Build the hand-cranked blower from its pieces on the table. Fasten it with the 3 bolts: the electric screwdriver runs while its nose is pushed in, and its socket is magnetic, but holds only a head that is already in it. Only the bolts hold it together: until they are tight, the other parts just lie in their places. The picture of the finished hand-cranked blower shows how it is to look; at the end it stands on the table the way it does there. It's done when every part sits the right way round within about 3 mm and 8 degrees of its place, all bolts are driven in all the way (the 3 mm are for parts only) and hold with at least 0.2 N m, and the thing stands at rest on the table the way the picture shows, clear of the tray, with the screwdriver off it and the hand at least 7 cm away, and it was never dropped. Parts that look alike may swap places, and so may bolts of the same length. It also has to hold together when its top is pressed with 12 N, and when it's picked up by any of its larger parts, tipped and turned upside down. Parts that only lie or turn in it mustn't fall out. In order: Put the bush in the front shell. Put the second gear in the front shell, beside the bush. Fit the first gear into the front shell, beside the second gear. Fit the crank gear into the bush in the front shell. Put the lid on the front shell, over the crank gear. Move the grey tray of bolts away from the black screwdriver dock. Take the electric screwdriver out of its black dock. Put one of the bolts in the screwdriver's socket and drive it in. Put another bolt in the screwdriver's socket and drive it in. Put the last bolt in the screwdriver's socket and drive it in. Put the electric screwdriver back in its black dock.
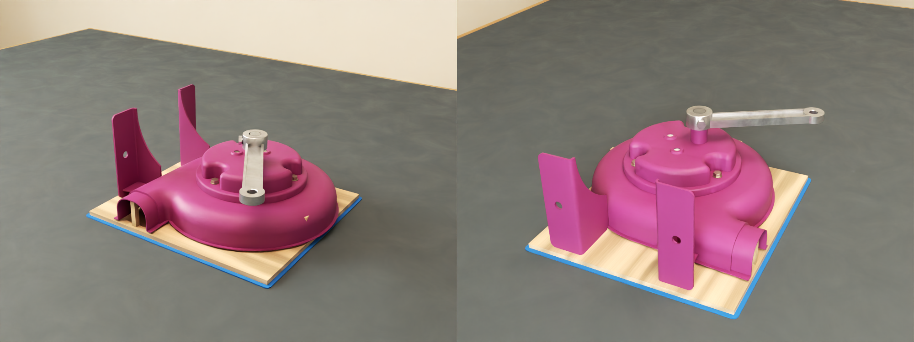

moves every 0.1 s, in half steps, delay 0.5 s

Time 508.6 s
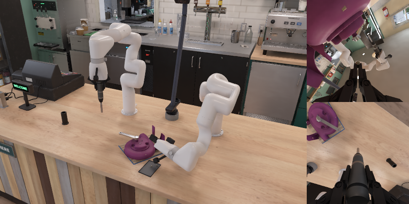C526 R425651609499600500400499501032e461599709 L498707564432483571448442437003e585633565

R592486442500512500500 L502500499442478561500
R589486446500514500500 L500498500436476566500e506498499
R590488448500514500500 L500500500436474566500
R592488447499514498500 L499500503436474566500
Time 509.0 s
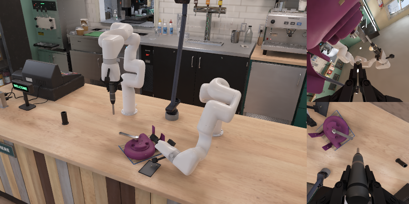C526 R445648597500600500401500511032e459598702 L499707565433475569461432438003e586637563

R592488447500514500500 L500502500436476566500
R588486448498514501500 L500500500436476566500
R591484449497512499500 L502502499436476566500
R589486450499512498500 L503502501437476565500
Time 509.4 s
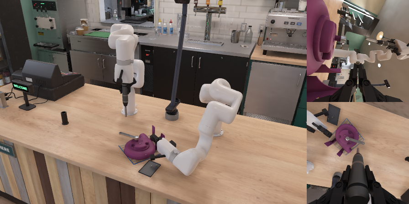C526 R465645585500600501402499521032e457598690 L499707565433475569510404475003e588638562

R582496454500512500500 L500500500434476567500
R560516468500508500500 L499498498434474567500
R534530479 L500498500440476562500
R512538489 L500500500453482548500
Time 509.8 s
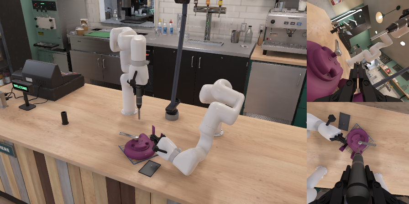C526 R485643574500600500405500531032e456602673 L499707565433474569556421526003e591639561

R503540496500500500500 L500500500466488534500e501504497
R497520499 L500500500483494518500
hold
hold
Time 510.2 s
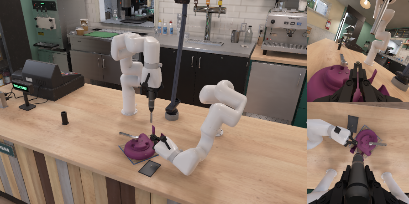C526 R498646566500600501407500537032e459608661 L499707565432475569574478564003e594640560

hold
hold
hold
hold
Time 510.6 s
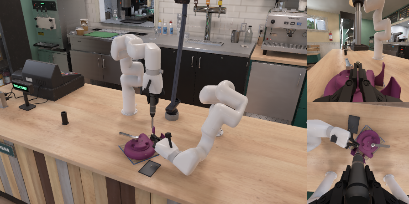C526 R498651566500600501407500537032e459607662 L499707565433475569572500570003e595640559

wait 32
R500504500
R501514497
R500524496
R500526496
R501524497
R500524496
R500520496
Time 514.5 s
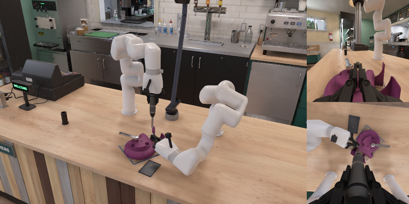C526 R498652566500600501407499537032e459607662 L499707565433474569572500570003e595640559

R499510498
hold
hold
hold
